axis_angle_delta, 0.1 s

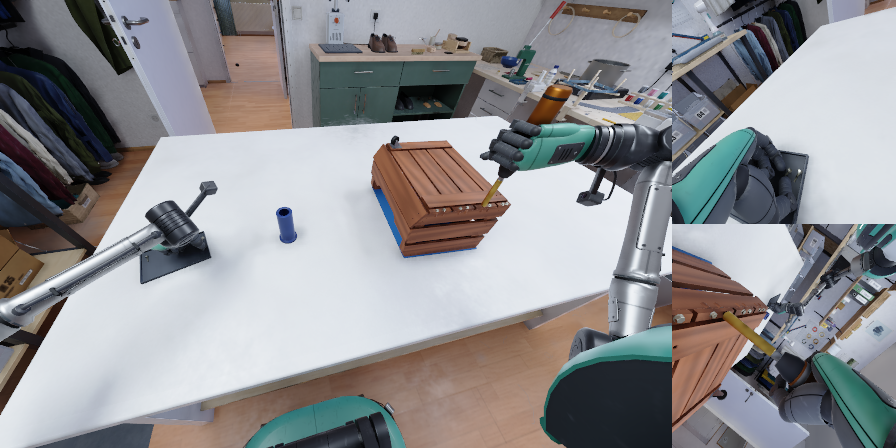R 497 -416 1042, 95 27 -13, -29 95 -14, 0, tips 34 64 102, 20 39 66, 6 38 66, -10 34 62, -22 32 59. L 588 233 759, 18 -13 -97, -57 -82 0, 1, tips 18 -35 106, 18 -59 108, 7 -44 74, -10 -40 66, -21 -39 60. Base. Head -14 37. Camera 161 -20 1244, 65 -19 -74, -23 -97 4

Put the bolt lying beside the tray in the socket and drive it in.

right position: 0.1 0.0 -0.4; rotation: 0.29 -0.95 0.09 0.6; thumb: 0.0 0.0 0.0; index: 0.1 0.8 -1.0; middle: 0.0 1.0 -0.6; ring: -0.1 1.0 -0.7; little: -0.1 1.0 -1.1
left position: 0.0 0.0 -0.1; rotation: 0.72 0.70 0.02 0.1; gripper: 0.2; thumb: 0.0 0.1 0.1; index: -0.1 0.0 0.0; middle: 0.0 0.1 0.0; little: 0.0 0.0 0.0
base: 0.0 0.0 0.0
